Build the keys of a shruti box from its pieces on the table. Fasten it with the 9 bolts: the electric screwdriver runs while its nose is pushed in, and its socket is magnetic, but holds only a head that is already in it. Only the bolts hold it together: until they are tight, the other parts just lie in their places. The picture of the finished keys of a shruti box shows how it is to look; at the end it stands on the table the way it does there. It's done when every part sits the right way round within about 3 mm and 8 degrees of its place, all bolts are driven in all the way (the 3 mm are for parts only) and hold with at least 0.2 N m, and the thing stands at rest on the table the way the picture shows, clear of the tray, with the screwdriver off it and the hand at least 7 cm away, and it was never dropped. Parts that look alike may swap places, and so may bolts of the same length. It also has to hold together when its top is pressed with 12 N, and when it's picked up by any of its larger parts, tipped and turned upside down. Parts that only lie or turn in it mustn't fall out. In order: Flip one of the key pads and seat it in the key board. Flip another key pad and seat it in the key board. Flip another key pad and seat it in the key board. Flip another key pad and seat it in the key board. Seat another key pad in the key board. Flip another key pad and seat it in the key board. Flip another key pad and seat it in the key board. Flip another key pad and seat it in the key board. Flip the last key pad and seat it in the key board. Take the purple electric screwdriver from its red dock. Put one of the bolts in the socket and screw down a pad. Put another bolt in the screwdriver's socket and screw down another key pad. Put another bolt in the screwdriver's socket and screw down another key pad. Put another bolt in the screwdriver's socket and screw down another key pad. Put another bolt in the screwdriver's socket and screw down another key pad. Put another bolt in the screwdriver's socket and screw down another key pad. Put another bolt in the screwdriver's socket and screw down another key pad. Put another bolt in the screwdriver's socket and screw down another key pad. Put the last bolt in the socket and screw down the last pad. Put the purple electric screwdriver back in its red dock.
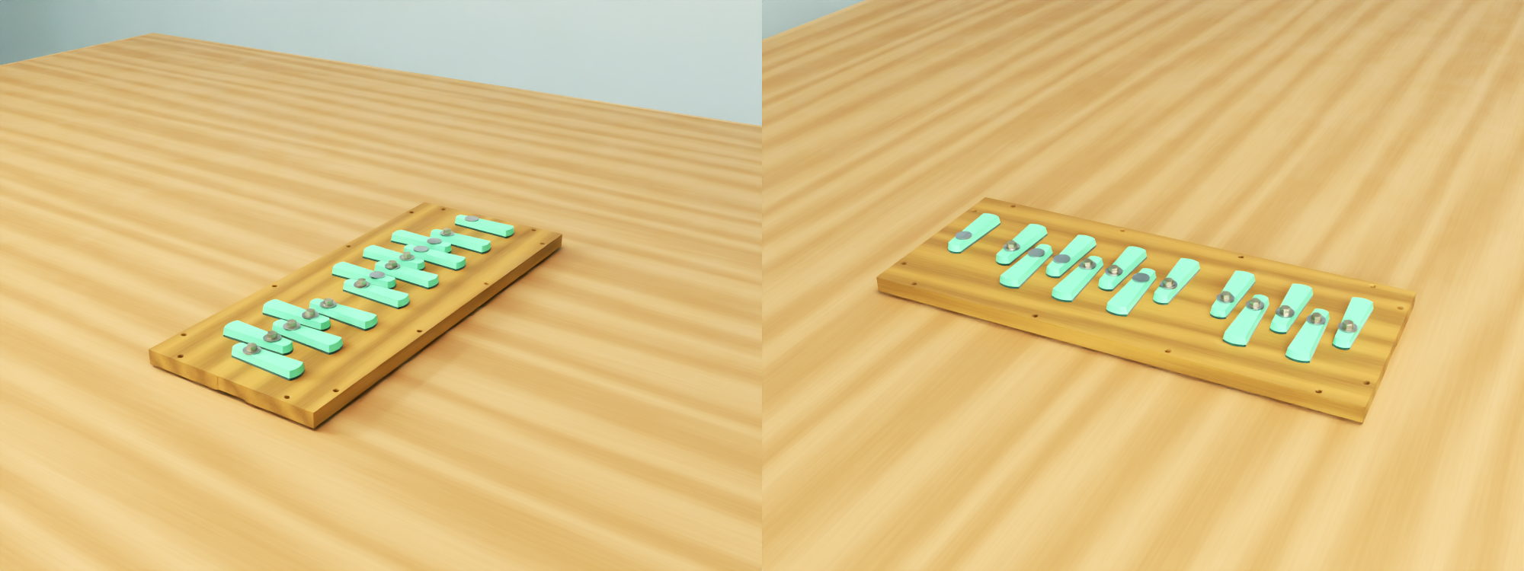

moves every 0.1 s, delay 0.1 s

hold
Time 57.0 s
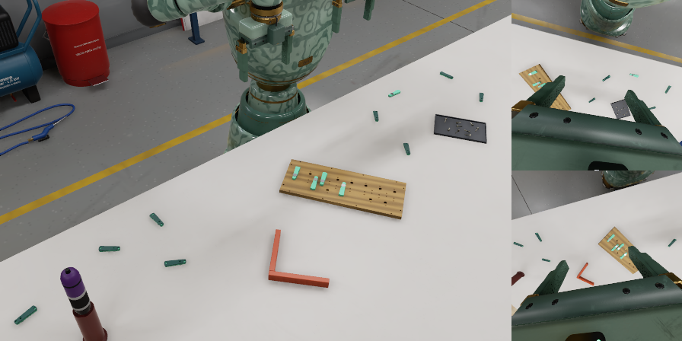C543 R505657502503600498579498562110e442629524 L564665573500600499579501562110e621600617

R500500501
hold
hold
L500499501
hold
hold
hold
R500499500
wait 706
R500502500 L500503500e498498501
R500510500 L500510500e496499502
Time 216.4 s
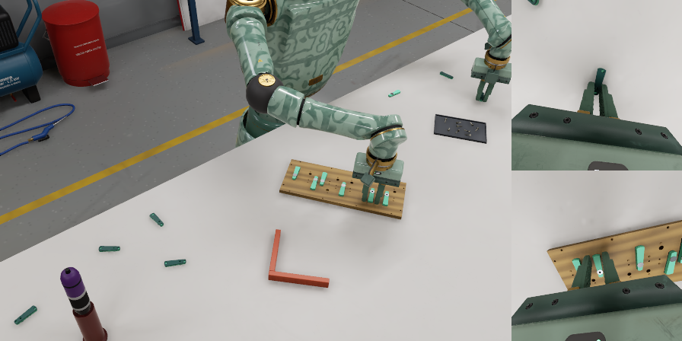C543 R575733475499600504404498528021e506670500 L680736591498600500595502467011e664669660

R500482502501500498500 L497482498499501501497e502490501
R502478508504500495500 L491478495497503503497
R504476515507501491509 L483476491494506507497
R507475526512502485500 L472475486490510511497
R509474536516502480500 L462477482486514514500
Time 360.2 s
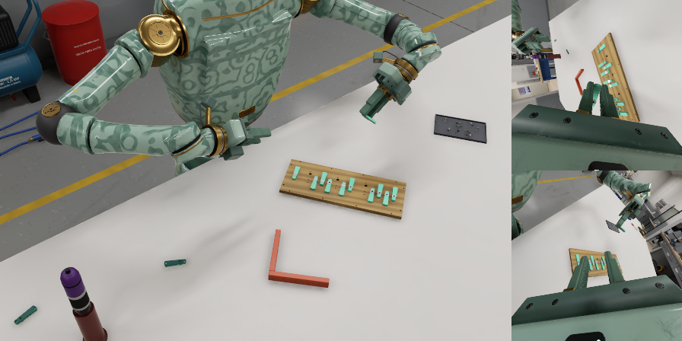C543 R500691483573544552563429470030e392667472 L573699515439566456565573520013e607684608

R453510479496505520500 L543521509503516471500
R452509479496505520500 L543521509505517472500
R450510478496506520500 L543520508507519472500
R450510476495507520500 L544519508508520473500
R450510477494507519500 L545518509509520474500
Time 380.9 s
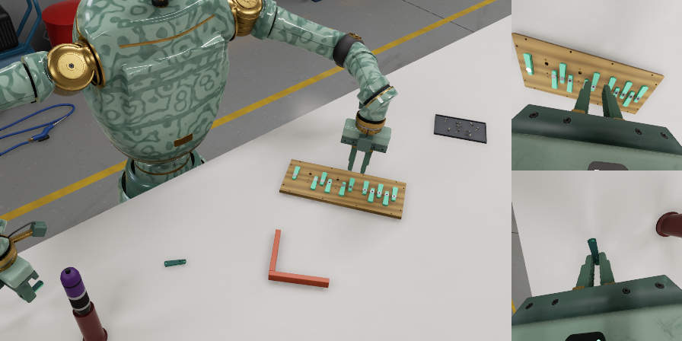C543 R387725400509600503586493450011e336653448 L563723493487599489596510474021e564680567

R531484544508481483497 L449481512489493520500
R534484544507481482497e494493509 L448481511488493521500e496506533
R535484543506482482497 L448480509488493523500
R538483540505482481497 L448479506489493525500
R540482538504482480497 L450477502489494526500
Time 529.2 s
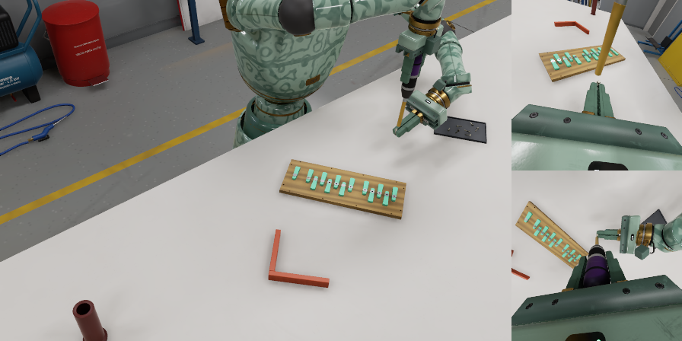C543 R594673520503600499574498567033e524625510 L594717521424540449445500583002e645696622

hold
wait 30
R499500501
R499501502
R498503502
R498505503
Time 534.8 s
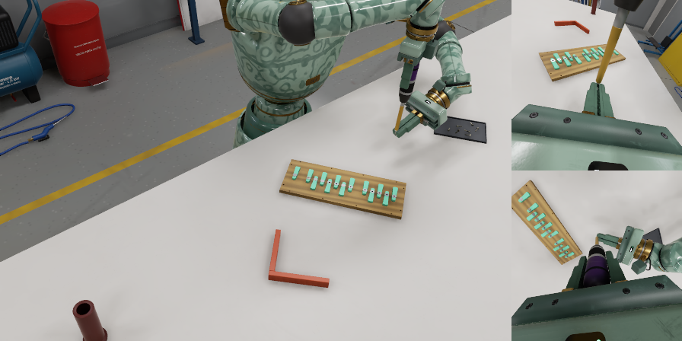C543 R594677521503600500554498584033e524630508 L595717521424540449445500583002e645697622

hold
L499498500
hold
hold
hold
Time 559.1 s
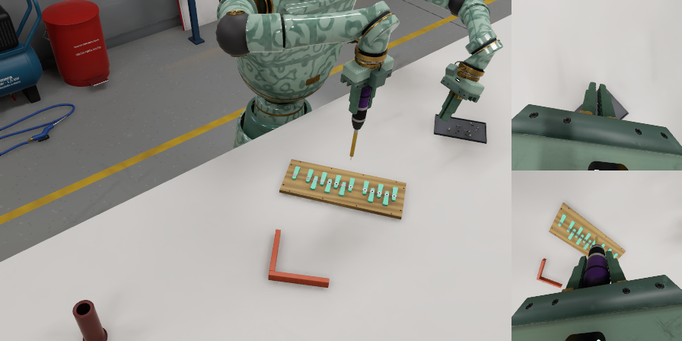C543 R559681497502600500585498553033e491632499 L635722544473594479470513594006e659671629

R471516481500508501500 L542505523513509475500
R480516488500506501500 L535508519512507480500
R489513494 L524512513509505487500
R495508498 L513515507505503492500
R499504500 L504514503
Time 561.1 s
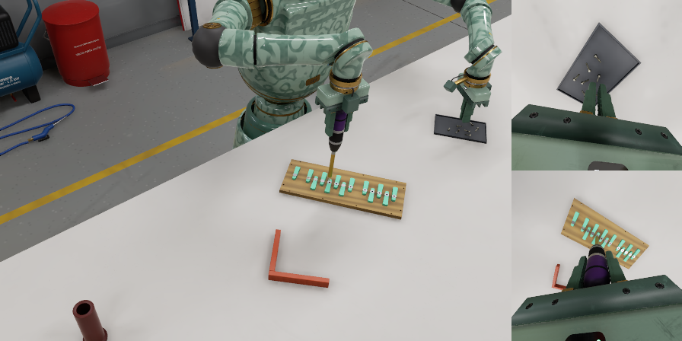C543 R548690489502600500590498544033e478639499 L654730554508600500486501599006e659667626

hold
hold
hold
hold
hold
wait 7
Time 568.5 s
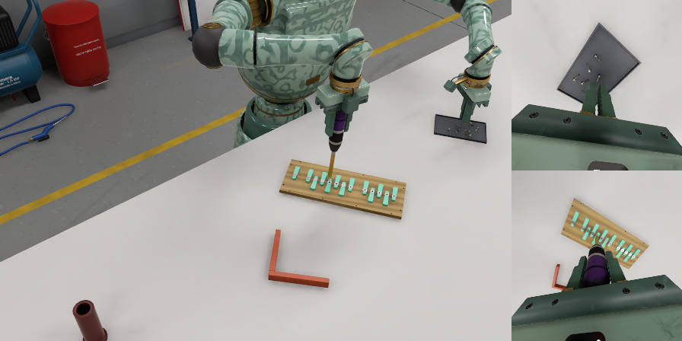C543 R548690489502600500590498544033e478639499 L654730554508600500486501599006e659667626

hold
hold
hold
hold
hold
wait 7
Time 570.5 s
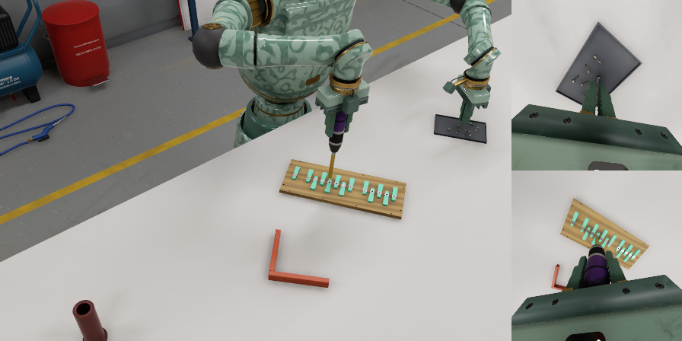C543 R548691489502600500590499544033e478639499 L654733554508600500487501599006e658669626

R500500500 L499508501
R500500501 L500505501499501499500
L500503501
R499501501 L500502501500500500500
hold
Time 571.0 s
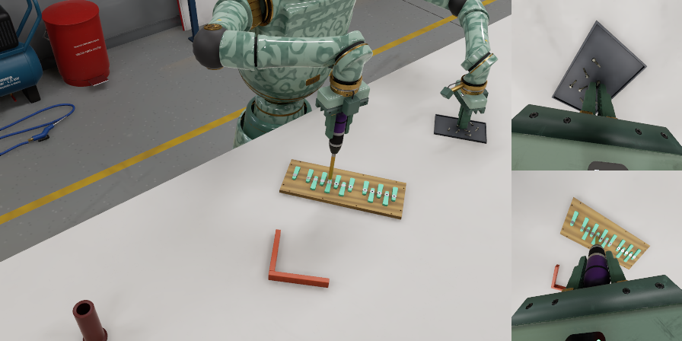C543 R548692489502600499590499544033e478639499 L654737555508600500488501599006e658671626

hold
L500500500500500500494
hold
hold
hold
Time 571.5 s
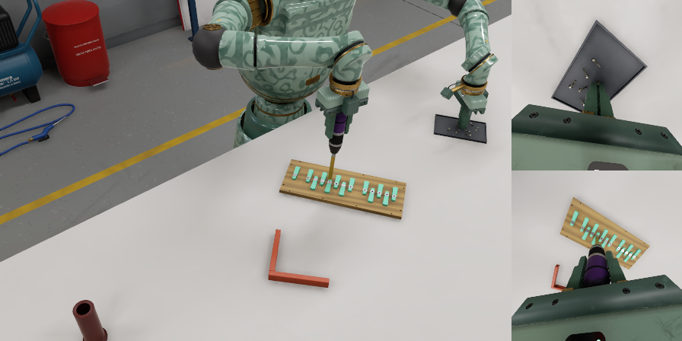C543 R548692489502600499590498544033e478640499 L654737554508600500488501599002e658671626

hold
hold
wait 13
R500500501
R501498501
hold
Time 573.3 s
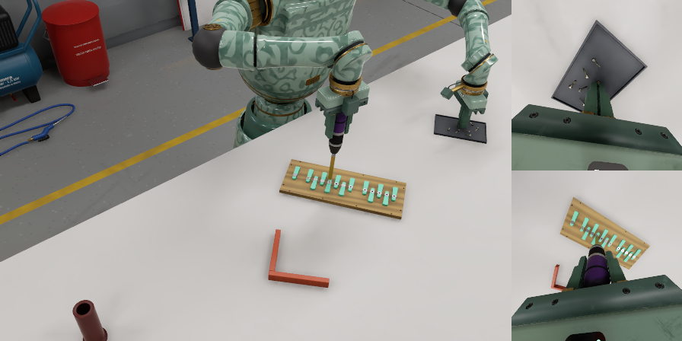C543 R548692489502600499590499544033e478640499 L654737554508600500488501599002e658671626

R500500500
R500501500
hold
hold
hold
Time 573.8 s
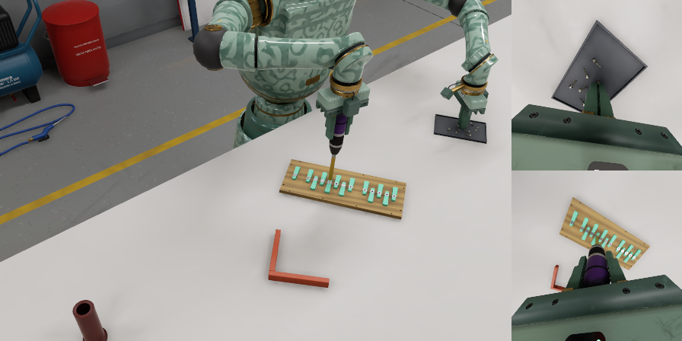C543 R548693489502600500590499544033e478640498 L654737554508600500488501599002e658671626

hold
hold
hold
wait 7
R499500501
R499501501
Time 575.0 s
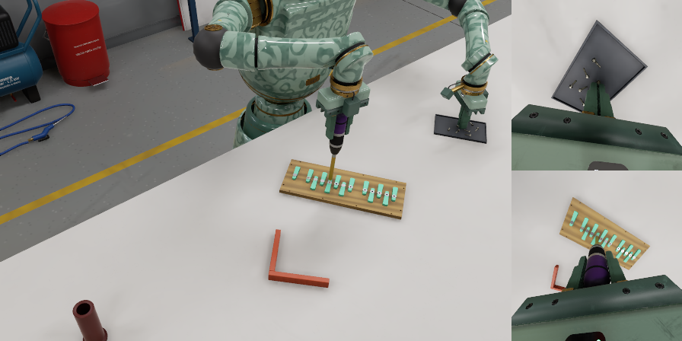C543 R548693489502600500590499544033e478640498 L654737554508600500488501599002e658671626

R499502501
R499502500
R499501500
hold
hold
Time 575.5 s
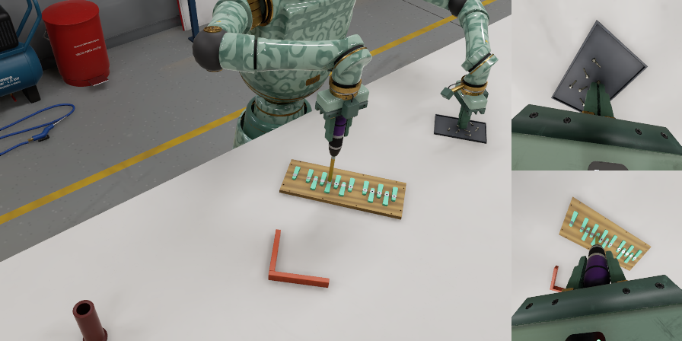C543 R548694489502600500590498544033e478641498 L654737554508600500488501599002e658671626

hold
hold
hold
hold
hold
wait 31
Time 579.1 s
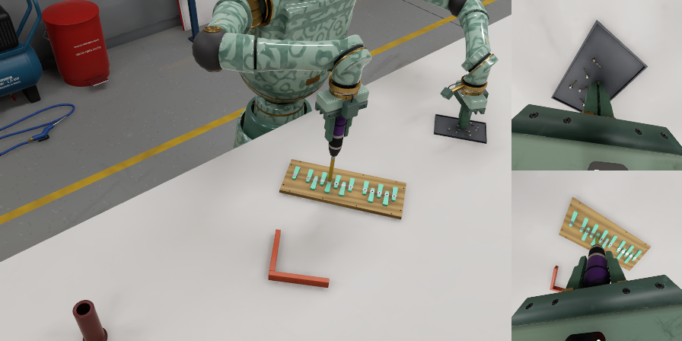C543 R548694489502600500590498544033e478641498 L654737554508600500488501599002e658671626

hold
hold
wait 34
R500500501
R499501501
R499503500
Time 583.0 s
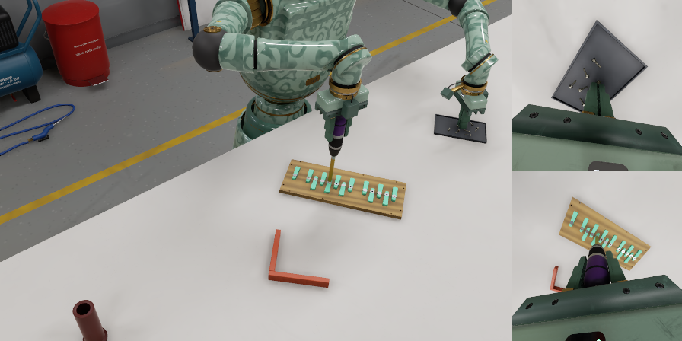C543 R548694489502600500590498544033e478641498 L654737554508600500488501599002e658671626

hold
R500503500
hold
hold
hold
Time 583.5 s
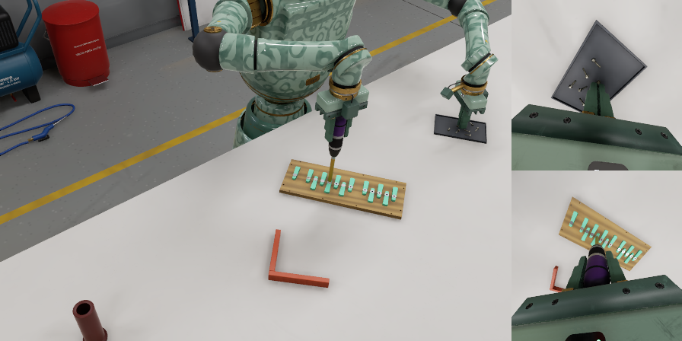C543 R548695489502600500590498544033e478641498 L654737555508600500488501599002e658671626

hold
hold
R499503500 L500499500
L500496501
R499504500 L500491500
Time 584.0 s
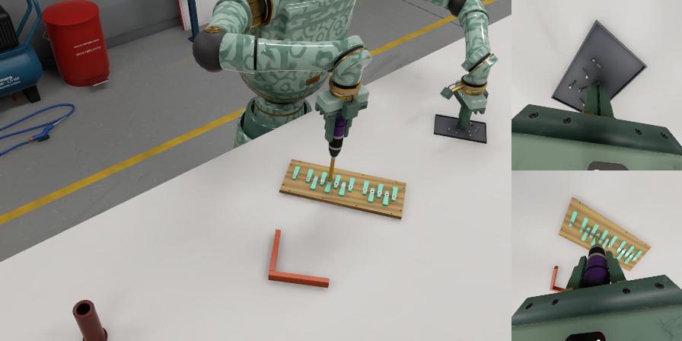C543 R548695489502600500590498544033e478641498 L654737555508600500488501599002e658671626

L499485499
L494481496498499504500
L486480492495497508500
L475483486492495514500
R499504501 L463486480488493521500
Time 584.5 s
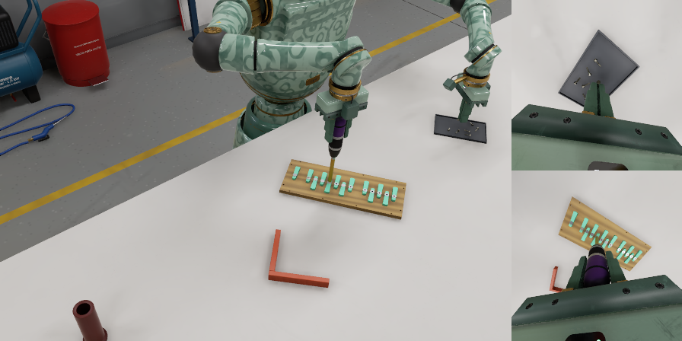C543 R548695489502600500590498544033e478641498 L650728552500600495485505599002e659668627

L455489476486491526500
L451491474486491529500
L450491473486491531500
L451490473487491532500
R500504500 L451489474488492533500
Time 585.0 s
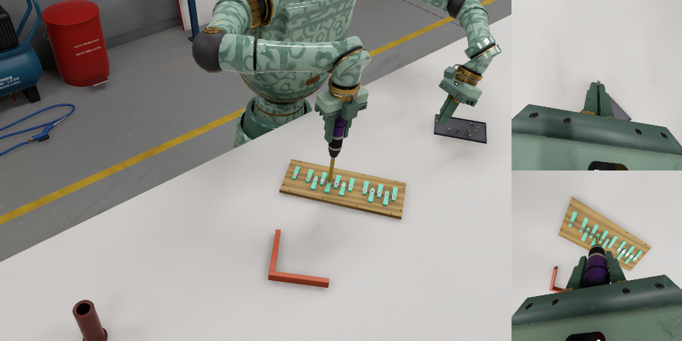C543 R548695489502600500590498544033e478641498 L626722539457585469464515592002e657677628

L451488474488493533500
L453488475489493533500
L455489475490494532500
L461492478492496528500
R499504500 L469497483494497523500
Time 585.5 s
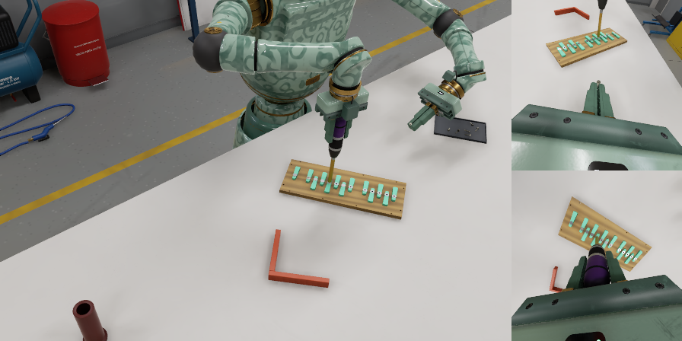C543 R548695489502600500590499544033e478641498 L602716525424541450447506585002e647695625

L479501489496498516500
L489503495497499508500
L496503498499500503500
L499502499
L499501500500500500500
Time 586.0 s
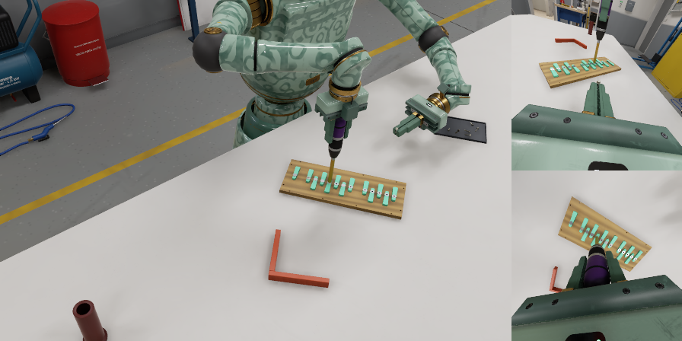C543 R548696489502600500590498544033e478641498 L595716521419523446445500583002e641702623

R499504500
hold
hold
hold
hold
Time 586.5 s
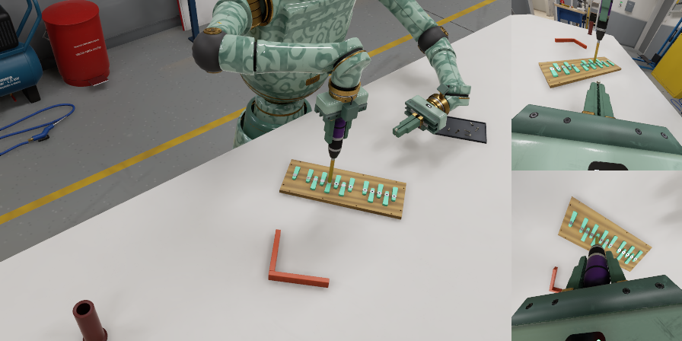C543 R548696489502600500590498544033e478642498 L594716521419523446445500583002e641702623

R499504500
hold
hold
hold
hold
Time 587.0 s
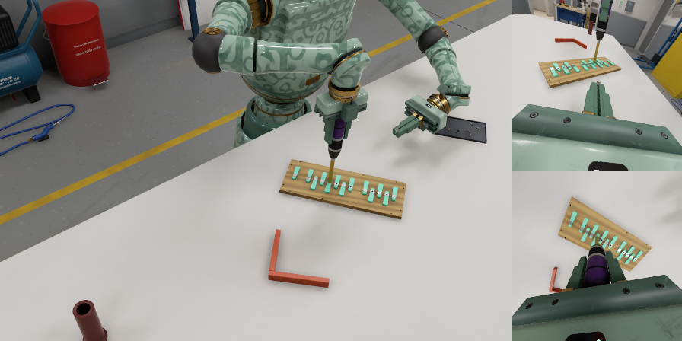C543 R548696489502600500590498544033e478642498 L594716521419523446445500583002e641702623

R500504501
hold
hold
R499503500
R499504500
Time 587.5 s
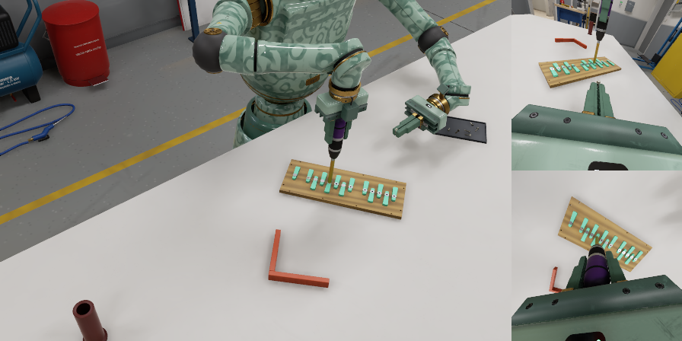C543 R548696489502600500590498544033e478642498 L594716521419523446445500583002e641702623

hold
hold
hold
hold
hold
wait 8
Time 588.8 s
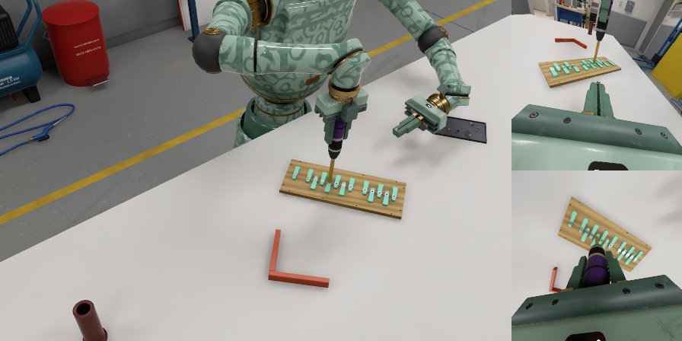C543 R548696489502600500590498544033e478642498 L594716521419523446445500583002e641702623

hold
hold
hold
hold
hold
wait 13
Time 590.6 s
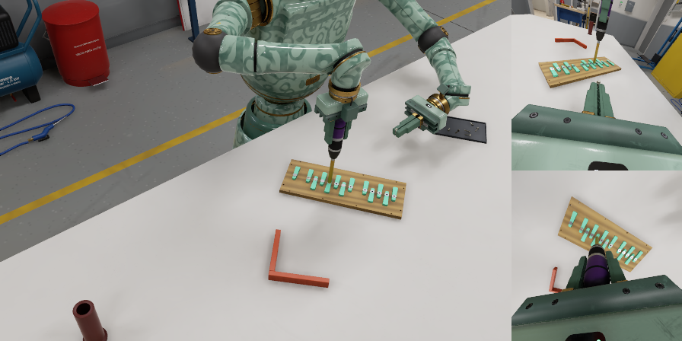C543 R548696489502600500590498544033e478642498 L594716521419523446445500583002e641702623

hold
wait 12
R501503501499500502500
R503503502498500503500
R506503504496500506500
R508503506495500508500
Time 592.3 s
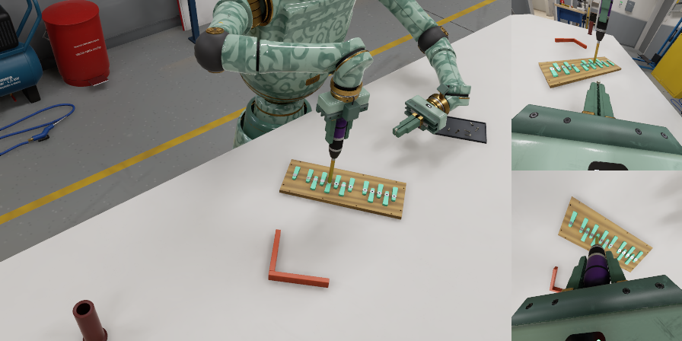C543 R549696490499600498590502543033e481640498 L594716521419523446445500583002e641702623

R512503508493500510500
R514503509492500512500
R515505510491500513500
R514505511491500512500
R512504509493500510500
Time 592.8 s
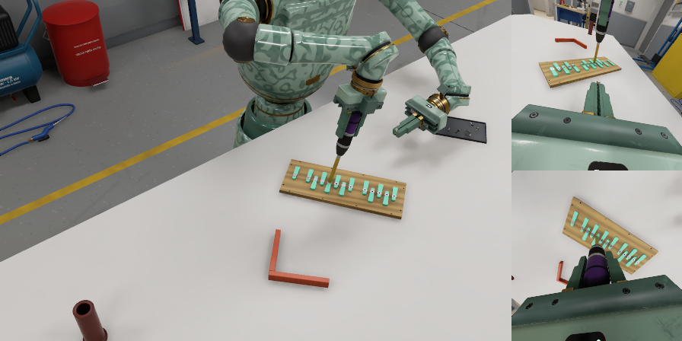C543 R556697495479597485587526541033e501633500 L595716521419523446445500583002e641702623

R509504507494500508500
R505503504496500505500
R502500502
R500498501
R500496501
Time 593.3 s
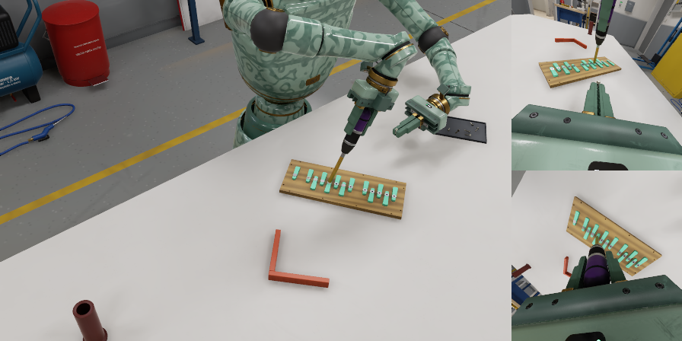C543 R560697497470593478584537539033e509631502 L594716521419523446445500583002e641702623

R501494501500499501500
R501493501
R501495502
R501495502
R501495502
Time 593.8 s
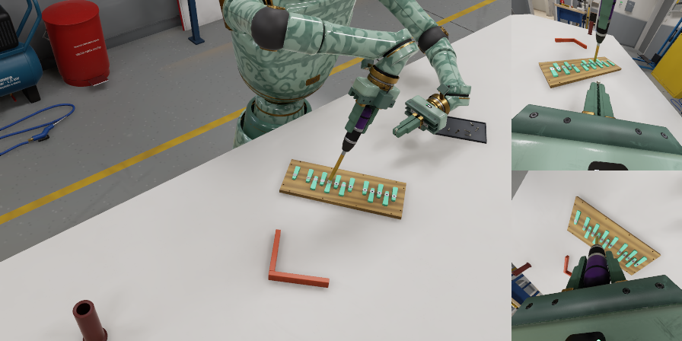C543 R560696498469593478584537540033e509630503 L594716521419523446445500583002e641702623

R502495502
R502494502
R503493502500501499500
R508491505500502497500
R514487510501503495500e505497502
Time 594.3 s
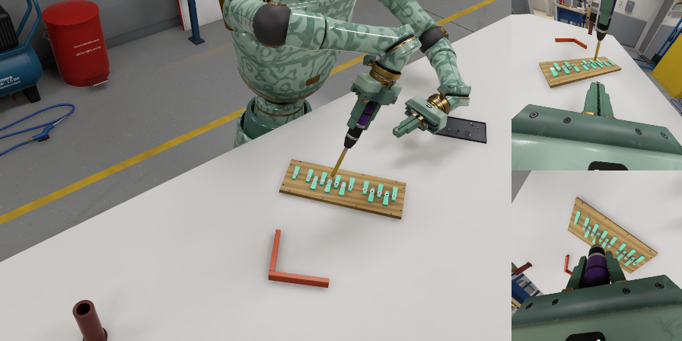C543 R562693498470593479585536539033e511628504 L594716521419523446445500583002e641702623

R523481517503504493500 Le498503500
R531476522504506490500
R536472525505507488500
R538473527506508488500
R539473527506508488500
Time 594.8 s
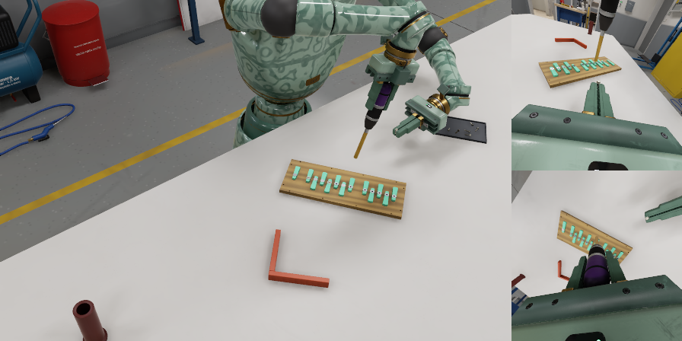C543 R577682509484598488593519532033e517623508 L594717521419523446445500583002e641703623

R538475526506508488500
R531481522505507489500
R524488516504505492500
R515495510502503495500
R507499505
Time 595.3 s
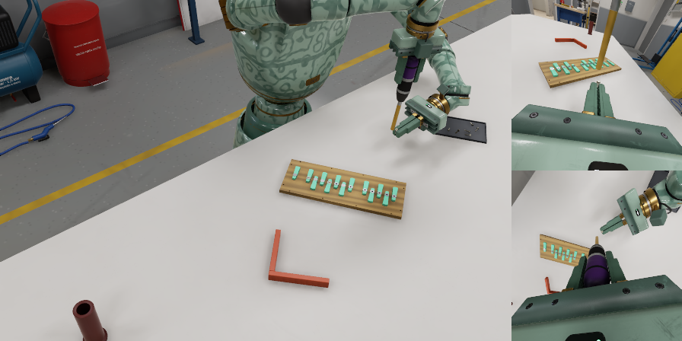C543 R593673520500600498598500522033e524621512 L594717521419523446445500583002e641703623

R502500502500501499500
hold
hold
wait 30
R499499501
R499500502
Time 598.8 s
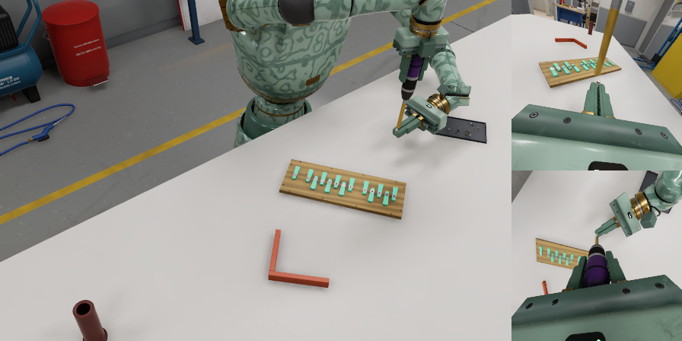C543 R594674521501600498598499521033e524621512 L594717521419523446445500583002e641703623

R499502503
R500503504
R500503504
R500503503e501505498
R499502502
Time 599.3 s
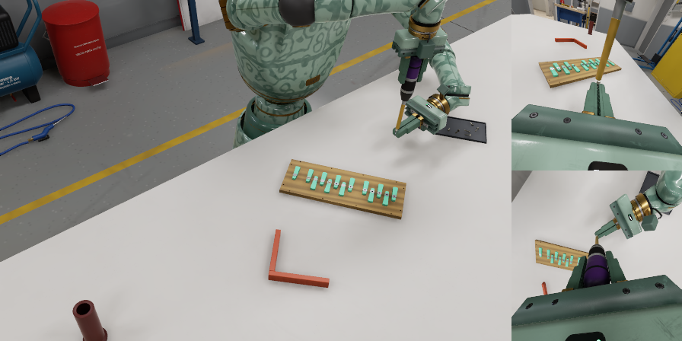C543 R594676522501600498598499521033e524622512 L594716521419523446445500583002e641703623

hold
R499499501
hold
R499499501500497500500
R499499500500489500500
R499499500500483500500
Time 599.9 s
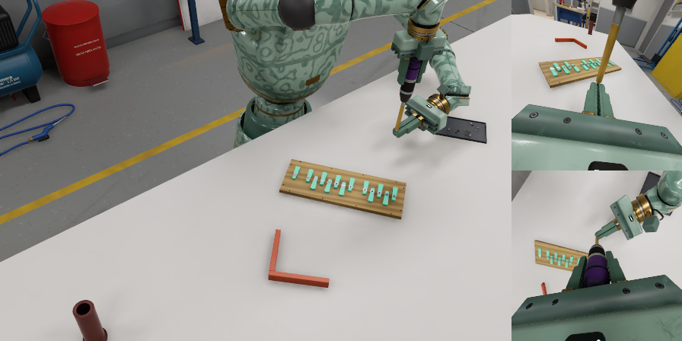C543 R594676522501600498598499522033e524623511 L594717521419523446445500583002e641703623

R499499500500482500500
R499499501500482500500
R499498501500481500500
R499498500500481500500
R499498500500481500500
